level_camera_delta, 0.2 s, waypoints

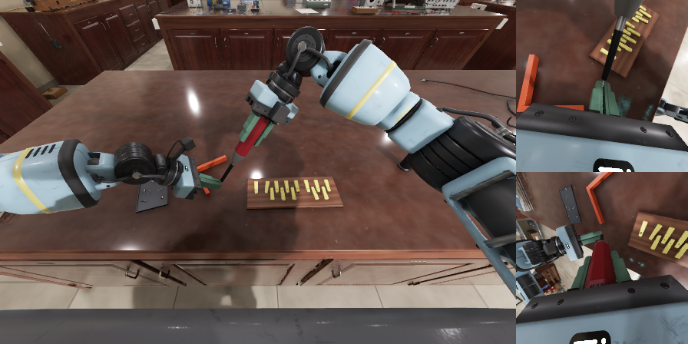R -19 283 348, -54 81 -22, 75 59 31, 33. L -124 421 307, 65 72 27, 38 0 -92, 2. Base. Head 0 50. Camera 508, 0 77 64, 100 0 0

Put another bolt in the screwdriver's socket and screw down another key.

R498502499500500501467 L503495501501500499498
